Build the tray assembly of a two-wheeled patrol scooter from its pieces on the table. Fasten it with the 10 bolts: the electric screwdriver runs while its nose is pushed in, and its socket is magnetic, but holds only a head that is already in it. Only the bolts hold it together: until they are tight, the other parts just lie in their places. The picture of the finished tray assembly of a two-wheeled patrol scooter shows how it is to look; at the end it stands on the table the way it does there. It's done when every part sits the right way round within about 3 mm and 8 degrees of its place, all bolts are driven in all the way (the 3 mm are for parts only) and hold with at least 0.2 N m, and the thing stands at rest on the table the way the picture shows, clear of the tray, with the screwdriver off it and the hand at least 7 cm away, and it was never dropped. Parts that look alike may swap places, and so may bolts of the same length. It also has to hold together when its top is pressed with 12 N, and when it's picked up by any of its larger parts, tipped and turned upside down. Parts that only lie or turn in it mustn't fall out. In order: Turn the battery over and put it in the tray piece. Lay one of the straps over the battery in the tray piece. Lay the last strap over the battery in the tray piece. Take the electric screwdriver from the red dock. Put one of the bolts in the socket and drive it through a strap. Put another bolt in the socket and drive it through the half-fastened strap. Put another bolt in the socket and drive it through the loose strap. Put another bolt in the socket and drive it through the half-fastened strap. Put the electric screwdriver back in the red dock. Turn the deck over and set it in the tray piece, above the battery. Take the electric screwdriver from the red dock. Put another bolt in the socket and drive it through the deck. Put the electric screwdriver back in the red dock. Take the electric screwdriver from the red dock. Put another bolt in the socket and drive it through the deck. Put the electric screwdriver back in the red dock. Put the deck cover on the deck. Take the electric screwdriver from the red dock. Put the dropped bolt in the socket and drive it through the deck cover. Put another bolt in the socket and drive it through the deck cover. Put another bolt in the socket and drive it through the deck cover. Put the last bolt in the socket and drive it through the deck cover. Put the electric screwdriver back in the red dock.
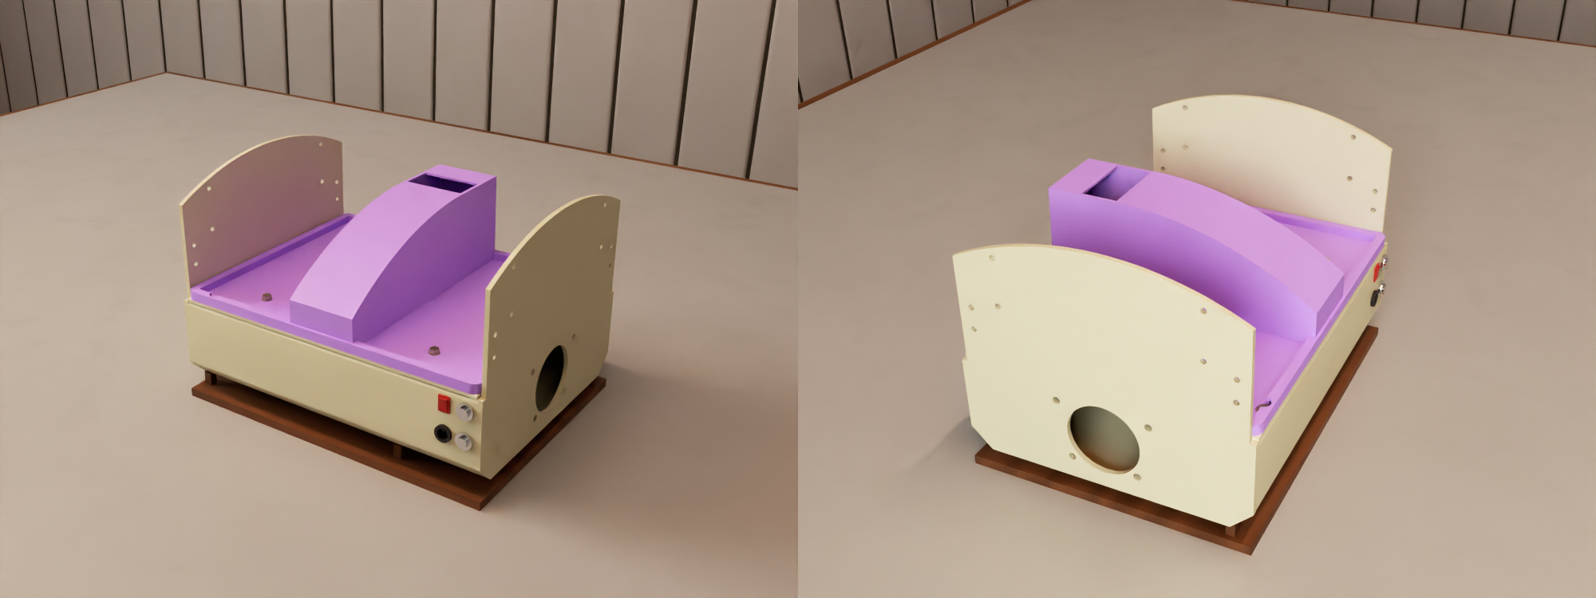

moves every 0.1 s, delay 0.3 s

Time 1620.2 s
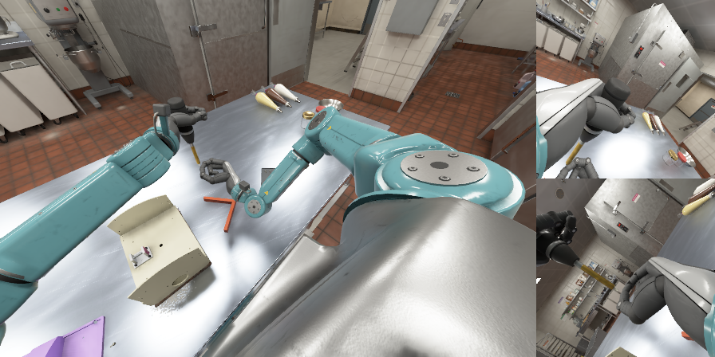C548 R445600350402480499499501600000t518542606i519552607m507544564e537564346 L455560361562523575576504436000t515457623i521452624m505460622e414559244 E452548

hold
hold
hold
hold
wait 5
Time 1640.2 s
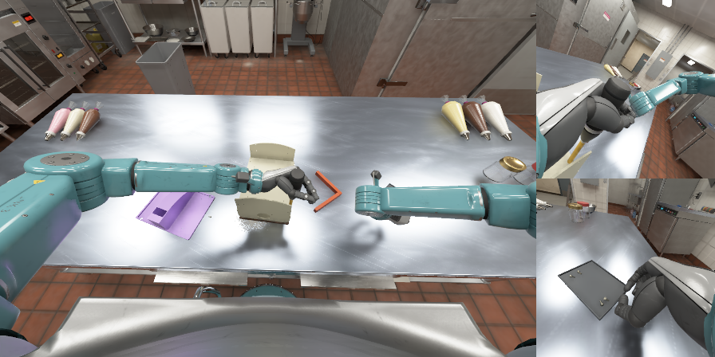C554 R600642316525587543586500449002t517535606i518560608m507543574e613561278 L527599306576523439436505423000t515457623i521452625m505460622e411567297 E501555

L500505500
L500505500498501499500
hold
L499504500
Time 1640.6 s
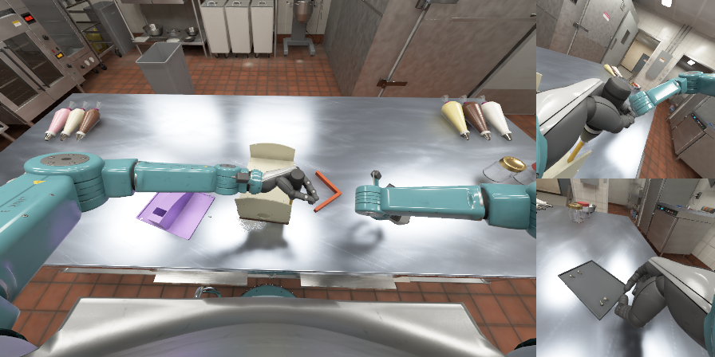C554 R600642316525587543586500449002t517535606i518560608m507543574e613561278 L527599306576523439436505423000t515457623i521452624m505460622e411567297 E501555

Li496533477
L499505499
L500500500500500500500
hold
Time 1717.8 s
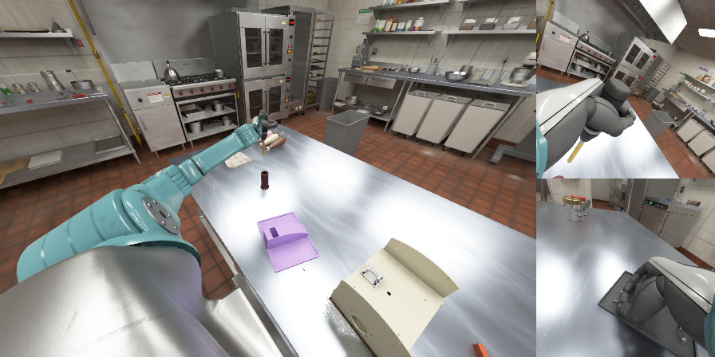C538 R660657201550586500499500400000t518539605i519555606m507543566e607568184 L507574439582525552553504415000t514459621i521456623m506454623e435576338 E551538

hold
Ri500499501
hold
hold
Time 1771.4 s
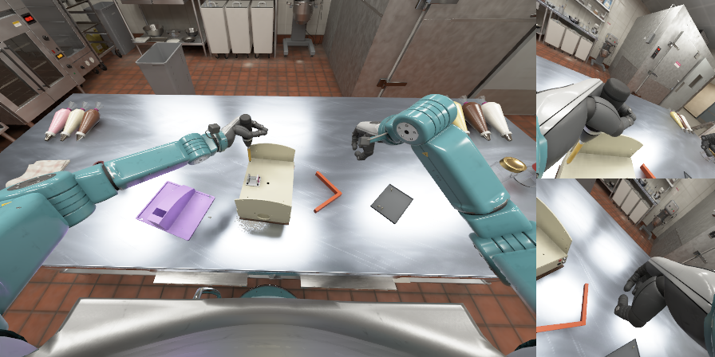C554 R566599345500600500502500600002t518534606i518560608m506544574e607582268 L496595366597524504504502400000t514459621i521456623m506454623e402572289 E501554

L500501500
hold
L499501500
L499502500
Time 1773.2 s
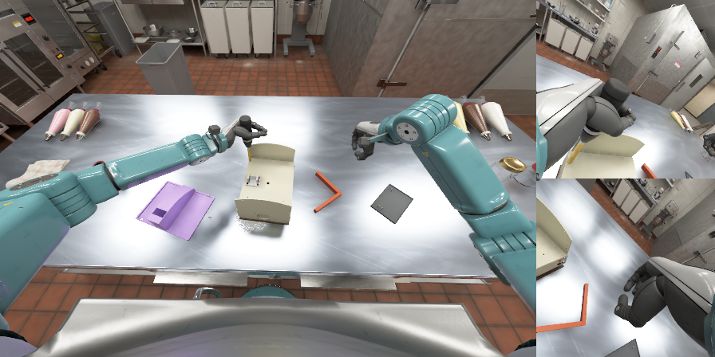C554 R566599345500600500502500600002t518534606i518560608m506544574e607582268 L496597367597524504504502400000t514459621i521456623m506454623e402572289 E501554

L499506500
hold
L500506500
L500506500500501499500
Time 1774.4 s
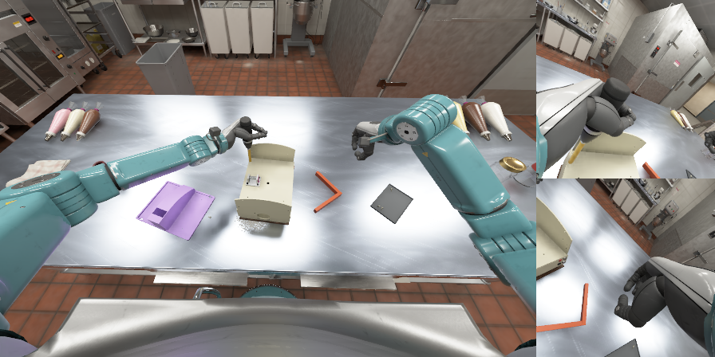C554 R566599345500600500502500600002t518534606i518560608m506544574e607582269 L496598367597525504503502400000t514458621i521456623m506454623e402572290 E501554

Li495531477
hold
hold
L500506500i495532476
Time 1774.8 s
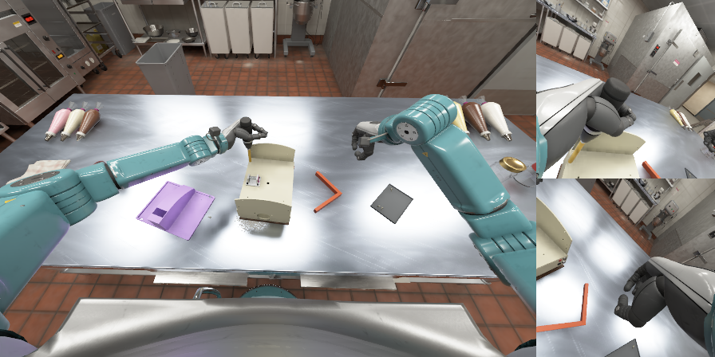C554 R565599345500600500502500600002t518534606i518560608m506544574e607582269 L496598367597525503502502400000t514458621i521457623m506454623e402571290 E501554

hold
L500506499500501499500
L499506499
L499506500
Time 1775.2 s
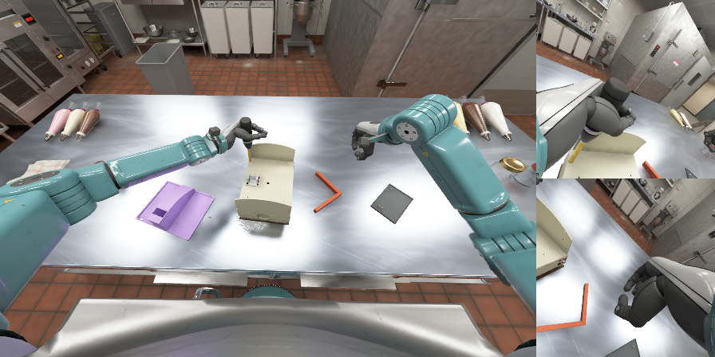C554 R566599345500600500502500600002t518534606i518560608m506544574e607582269 L496599367597525503502502400000t514458621i521456623m506454623e402571291 E501554

L499507500
hold
hold
L500507499499501499500
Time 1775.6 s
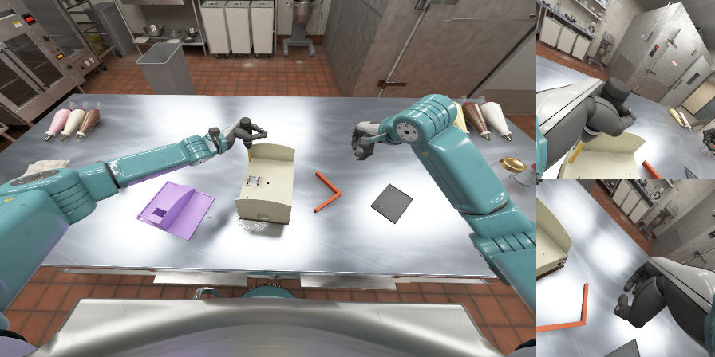C554 R566599345500600500502500600002t518534606i518560608m506544574e607582269 L496599367597525502501502400000t514458621i521456623m506454623e402571291 E501554

hold
hold
hold
hold
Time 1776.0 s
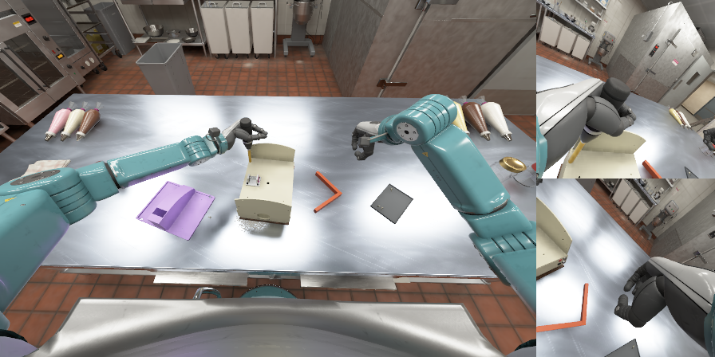C554 R566599345500600500502500600002t518534606i518560608m506544574e607582269 L496599366597525501501502400000t514458621i521456623m506454623e403570291 E501554

L500500500500500501500
L500500501500500501500
hold
hold
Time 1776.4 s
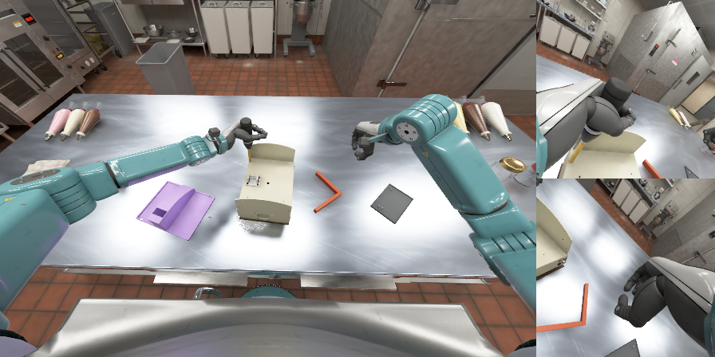C554 R566599345500600500502500600002t518534606i518560608m506544574e607582269 L496599366597525501501502400000t514458621i521456623m506454623e403570291 E501554

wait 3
L499501499
L499498499
L499494500
L501489501
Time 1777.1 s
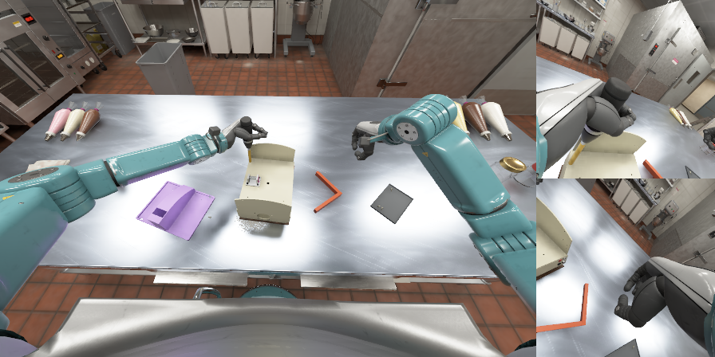C554 R566599345500600500502500600002t518534606i518560608m506544574e607582269 L496598367597526501501503400000t514458621i521456623m506454623e402570291 E501554

L502485502
L502487502
L501488503
hold
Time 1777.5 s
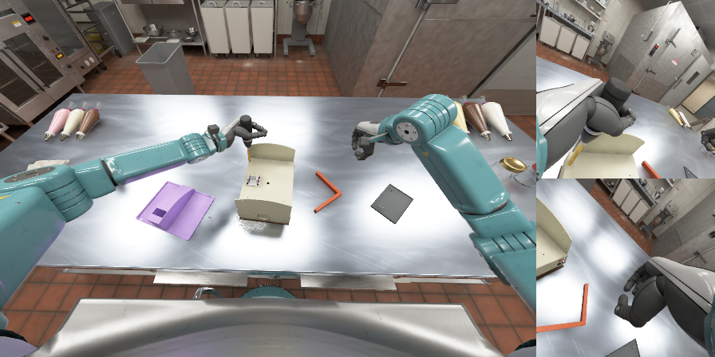C554 R566599345500600500502500600002t518534606i518560608m506544574e607582268 L496596366597525501501502400000t514458621i521456623m506454623e402569291 E501554

L500498501
hold
hold
hold
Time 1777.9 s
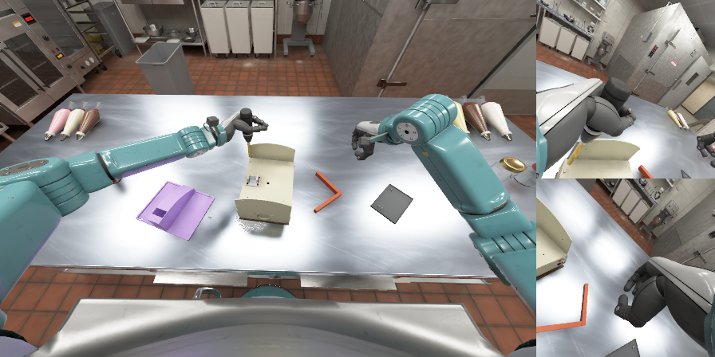C554 R566599345500600500502500600002t518534606i518560608m506544574e607582268 L496592367597525501501502400000t514458621i521456623m506454623e401566292 E501554

hold
hold
hold
hold
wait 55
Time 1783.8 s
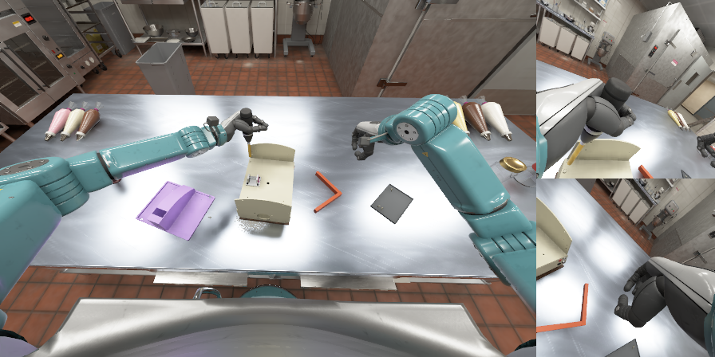C554 R566599345500600500502500600002t518534606i518560608m506544574e607582268 L496592368597525501501502400000t514458621i521457623m506454623e401566292 E501554

L500493499
L500482499i495531477
L500470499
L500460500
L500459500i495532476
L500466500
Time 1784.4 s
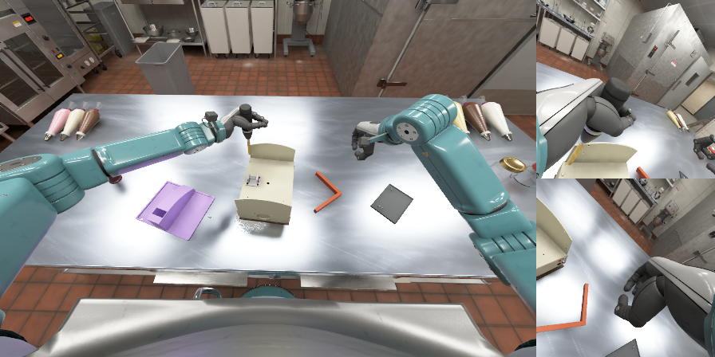C554 R566599345500600500502500600002t518534606i518560608m506544574e607582268 L496587367597525501501502400000t514458621i521456623m506454623e401564293 E501554

L500480499
L499490499
hold
L500499500
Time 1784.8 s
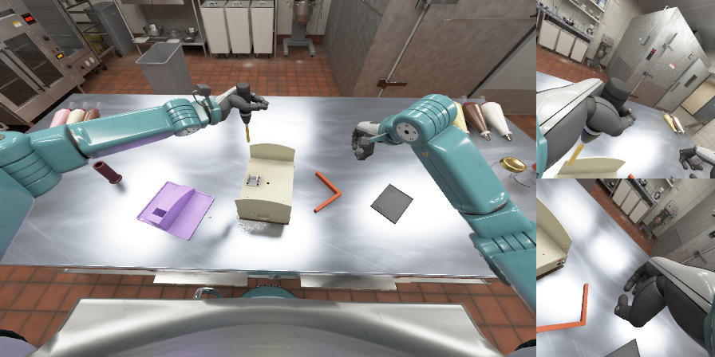C554 R566599345500600500502500600002t518534606i518560608m506544574e607582269 L497572368597525501501502400000t514458621i521456623m506454623e397554294 E501554

hold
hold
hold
hold
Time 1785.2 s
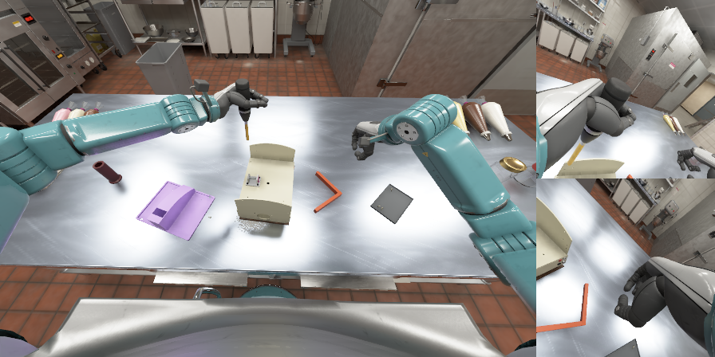C554 R566599345500600500502500600002t518534606i518560608m506544574e607582268 L496571367597525501501502400000t514458621i521456623m506454623e397552294 E501554

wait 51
L501499499
L504499491500503500500
L509499482500506500500
L515499472500510501500
L521501464500512501500
L524500460500514500500
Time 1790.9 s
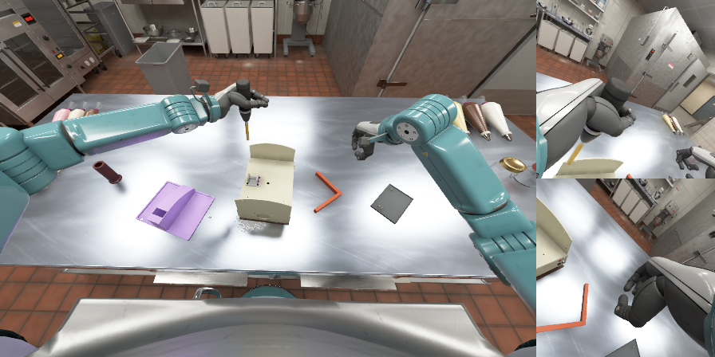C554 R566599345500600500502500600002t518534606i518560608m506544574e607582268 L497571366597525500499502400000t514458621i521457623m506454623e397552294 E501554

L525500459500514500500
L525498459500514500500
L525500457500514500500
L524499457500515500500
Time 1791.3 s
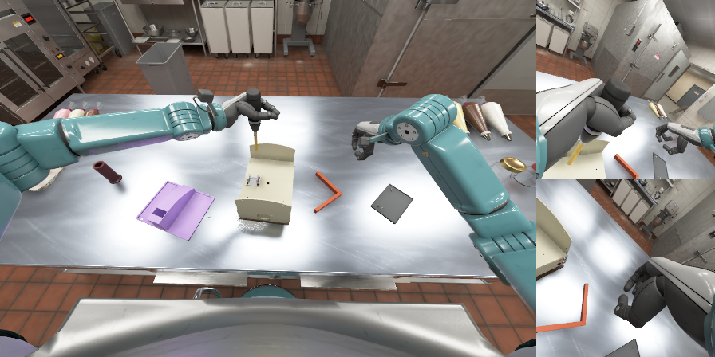C554 R566599345500600500502500600002t518534606i518560608m506544574e607582268 L505571351596525484483502402000t514458621i521457623m506454623e397549295 E501554

L525500458500515501500
L524499459500514501500
L523500458500514500500
L522502462500513500500
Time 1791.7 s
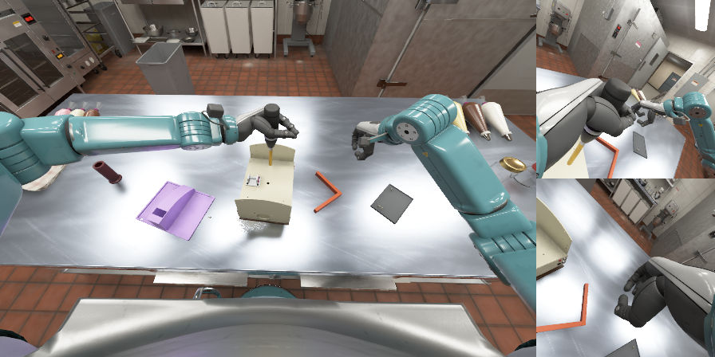C554 R566599345500600500502500600002t518534606i518560608m506544574e607582269 L516571332590524464463503407000t514458621i521457623m506454623e399546297 E501554

L521507466500511500500
L513519478501507501500i495531477
L505531489501504501500
L500537497
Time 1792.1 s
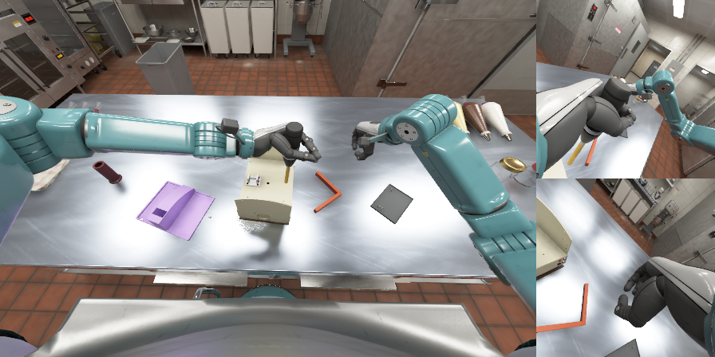C554 R566599345500600500502500600002t518534606i518560608m506544574e607582269 L525571314581523447445503417000t514458621i521457623m506454623e406544301 E501554

L499537499i495532476e504530495
L499532501
L499523501
L500512500
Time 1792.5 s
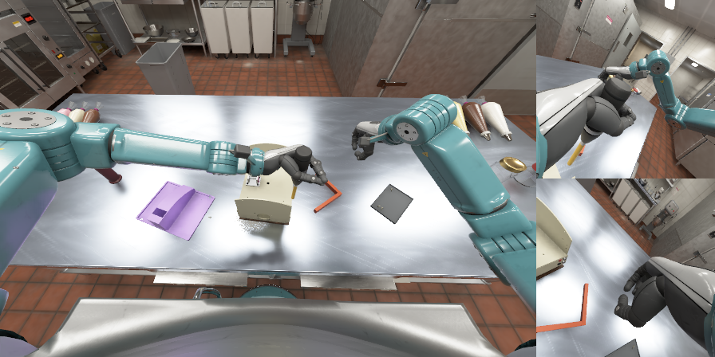C554 R566599345500600500502500600002t518534606i518560608m506544574e607582268 L529583307577524441439503421000t514458621i521456623m506454623e410551302 E501554

L500504500
hold
hold
hold
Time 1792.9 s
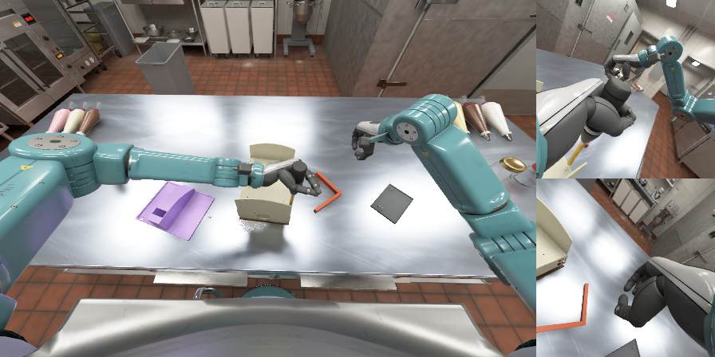C554 R565599345500600500502500600002t518534606i518560608m506544574e607582268 L528593308577524441439503421000t514458621i521456623m506454623e411559300 E501554

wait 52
Li495531477
hold
hold
Li495532476
hold
hold
hold
hold
hold
hold
hold
hold
hold
hold
hold
hold
hold
hold
hold
L500500499
L500502498501500500500
L499503497
L498503497
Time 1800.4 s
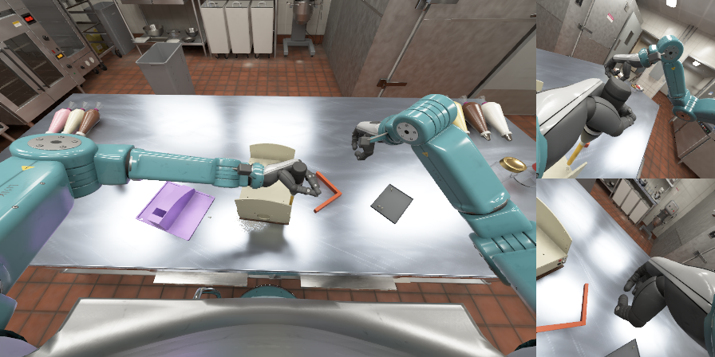C554 R566599345500600500502500600002t518534606i518560608m506544574e607582268 L528593308577524441439503421000t514458621i521456623m506454623e411559300 E501554

L499503498500500500500
L499503499
L500502500
L500502500
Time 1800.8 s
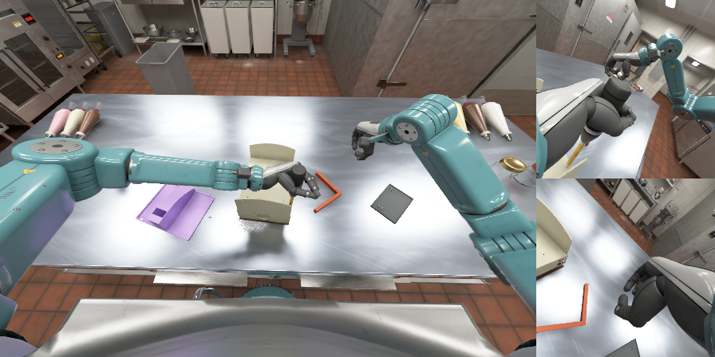C554 R566599345500600500502500600002t518534606i518560608m506544574e607582269 L528595307577524441439504421000t514458621i521456623m506454623e411561299 E501554

L500503499
L500503499
L500503500
L500502500
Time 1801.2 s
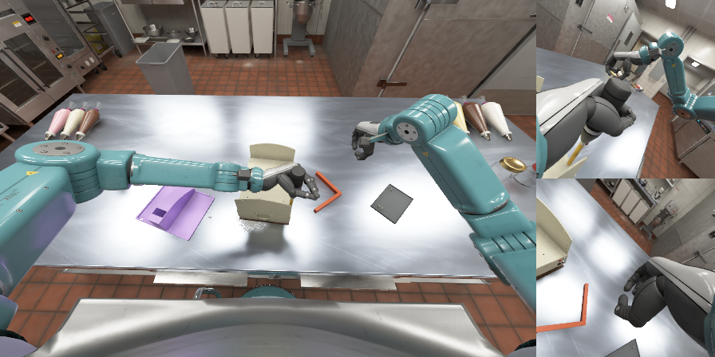C554 R566599345500600500502500600002t518534606i518560608m506544574e607582268 L528596306578523441439504421000t514458621i521456623m506454623e411562299 E501554

L500502500
L500502500
L500499500
hold
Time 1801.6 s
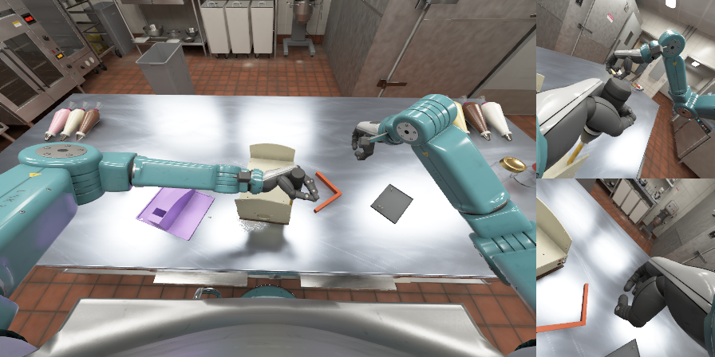C554 R566599345500600500502500600002t518534606i518560608m506544574e607582268 L528597306577523441439504421000t514458621i521456623m506454623e411563299 E501554

hold
hold
hold
hold
hold
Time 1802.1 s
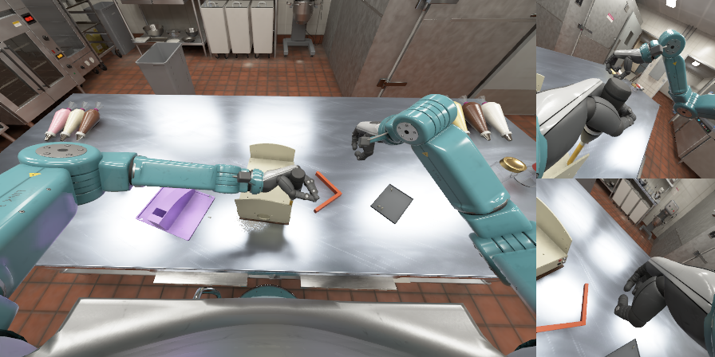C554 R566599345500600500502500600002t518534606i518560608m506544574e607582269 L528597306577524441439504421000t514458621i521456623m506454623e411563299 E501554

hold
L499500500
L499502500
L500504500
L500506500
L500506500
L500505500500501500500
hold
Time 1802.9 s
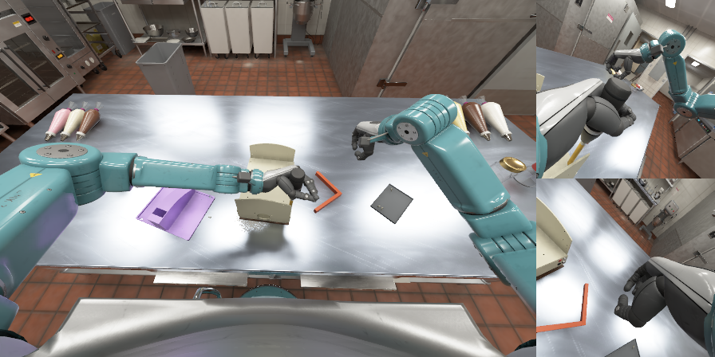C554 R566599345500600500502500600002t518534606i518560608m506544574e607582269 L528598306577524441439504421000t514458621i521456623m506454623e411563299 E501554

L500503499
L499503499
L500499500500500500500
hold
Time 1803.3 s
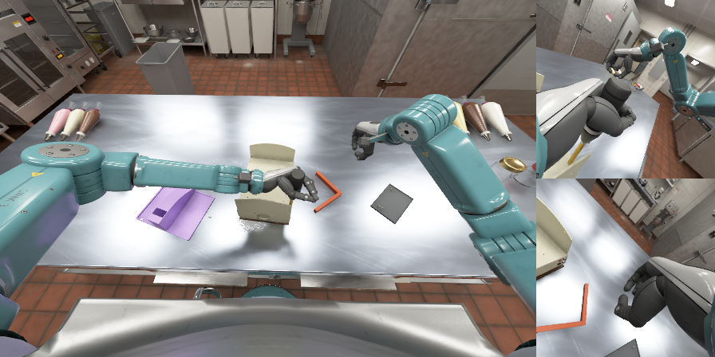C554 R566599345500600500502500600002t518534606i518560608m506544574e607582269 L528599307577525441438504421000t514458621i521457623m506454623e412563299 E501554

hold
R500500500
hold
hold
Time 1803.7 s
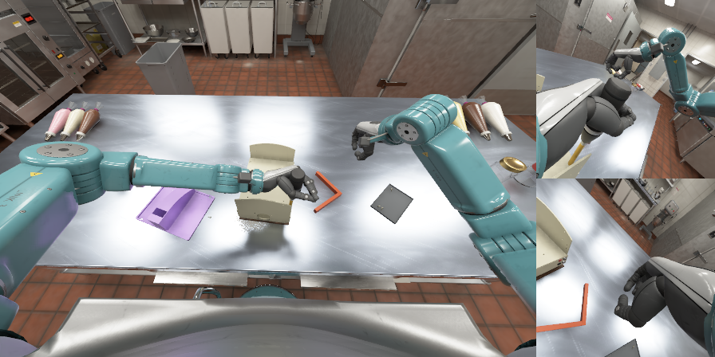C554 R566599345500600500502500600002t518534606i518560608m506544574e607582269 L528598307577525441439504421000t514458621i521457623m506454623e412563299 E501554

Li495531477
L500500500
L500495500
L501490501
L502482502
L503483502
L502489501
hold
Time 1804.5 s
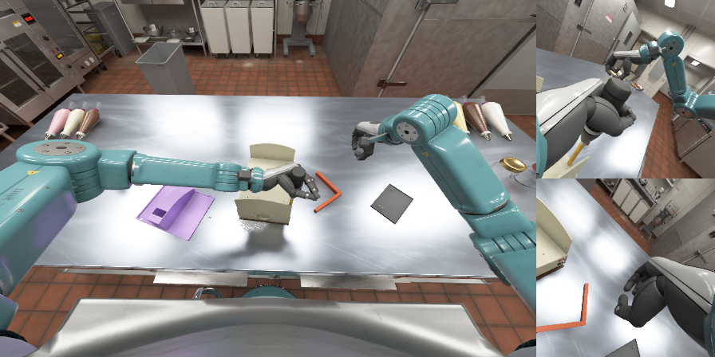C554 R566599345500600500502500600002t518534606i518560608m506544574e607582268 L528596307577524441439504421000t514458621i521456623m506454623e411562299 E501554

hold
hold
hold
hold
hold
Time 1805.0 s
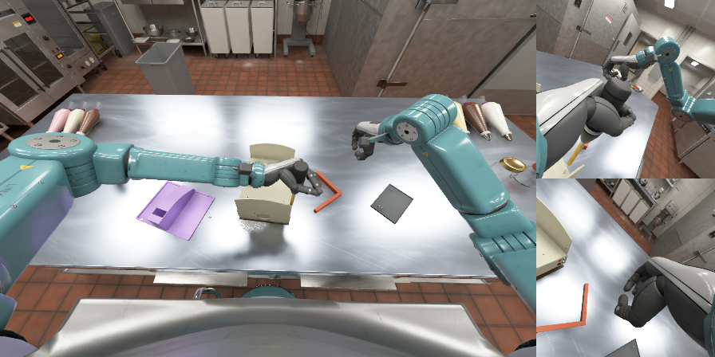C554 R566599345500600500502500600002t518534606i518560608m506544574e607582268 L529592307577524441439504421000t514458621i521456623m506454623e411559300 E501554

hold
hold
hold
hold
hold
Li495532476
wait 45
Li495531477
L500493500
L500482500
L500468500
L500458501
L499458501
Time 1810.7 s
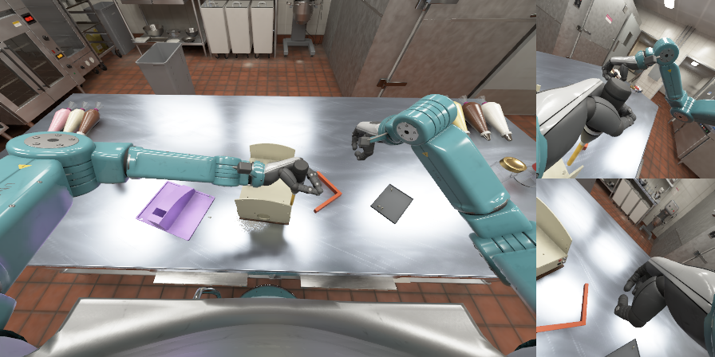C554 R566599345500600500502500600002t518534606i518560608m506544574e607582268 L529590307577524441439504421000t514458621i521456623m506454623e411559300 E501554

L498468500
L499481499
L499492499
hold
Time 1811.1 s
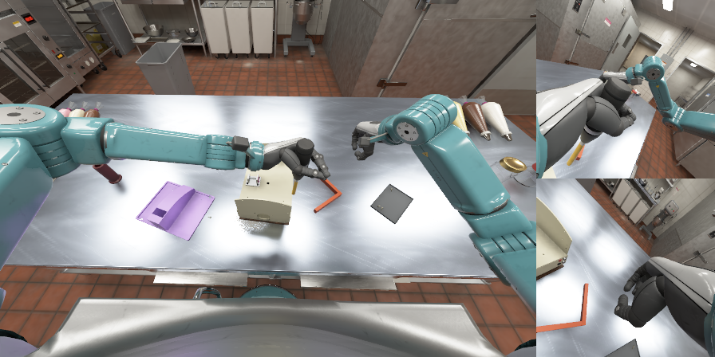C554 R566599345500600500502500600002t518534606i518560608m506544574e607582268 L528574307577524441439504421000t514458621i521456623m506454623e409548302 E501554

hold
hold
hold
hold
hold
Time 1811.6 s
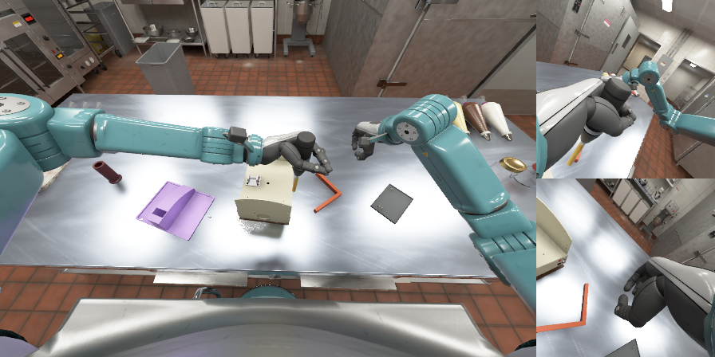C554 R566599345500600500502500600002t518534606i518560608m506544574e607582268 L528571307577524441439504421000t514458621i521456623m506454623e408544302 E501554

hold
L500499500
hold
hold
hold
hold
hold
hold
hold
hold
hold
hold
Li495532476
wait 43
Li495531477
hold
hold
hold
hold
hold
E512497
E537489
E570478
E601468
E622461
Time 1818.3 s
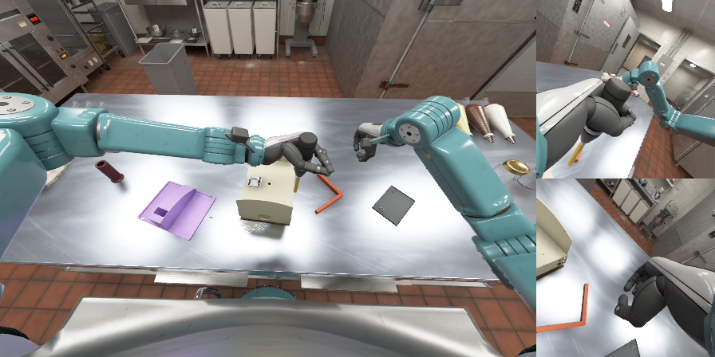C554 R568599343500600500505500600002t518534606i518560608m506544574e608582265 L530571306576524439437504423000t514458621i521456623m506454623e410544304 E502554

E628459
E619462
E596469
E561480
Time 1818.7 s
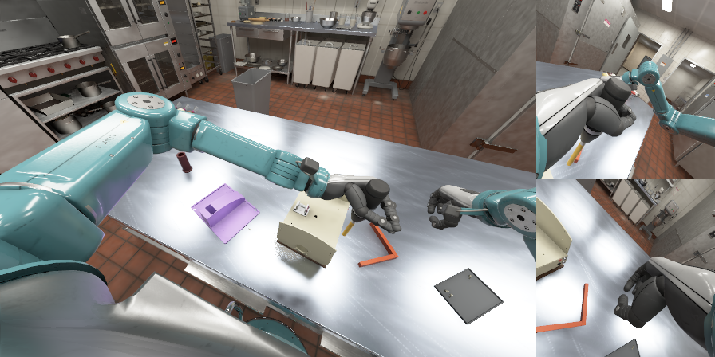C546 R609602301500600500546500589002t518534606i518560608m506544574e611584214 L558573284543524413410504457000t514458621i521456623m506454623e449547333 E527546

hold
hold
hold
L500500500501500500500
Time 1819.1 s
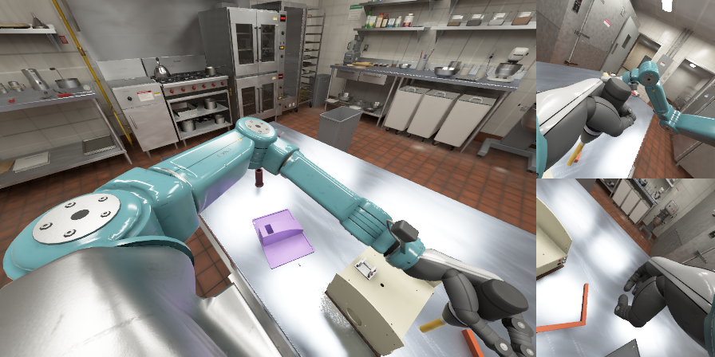C538 R627605252500600500577500564002t518534606i518560608m506544574e596587171 L574576256506524403400504495000t514458621i521456623m506454623e492549343 E550539

hold
hold
L500499500
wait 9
L499499502
L495500511501497500500
L490500522501493500500i495532476
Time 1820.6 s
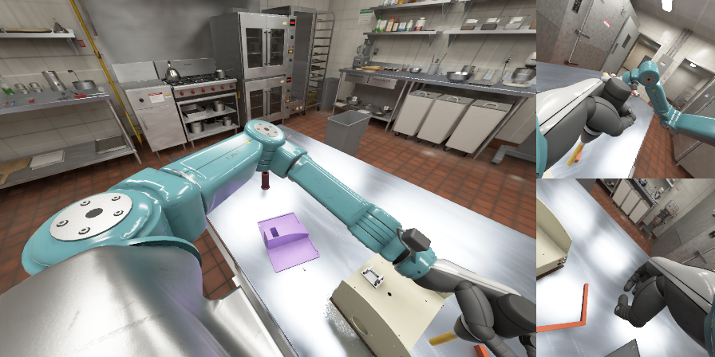C538 R628605249500600500578500562002t518534606i518560608m506544574e595587168 L575576254504524403400504497000t514458621i521456623m506454623e495549343 E551538

L484500534500489500500
L480500542500486500500
L479500547501485500500
L480500548501485500500
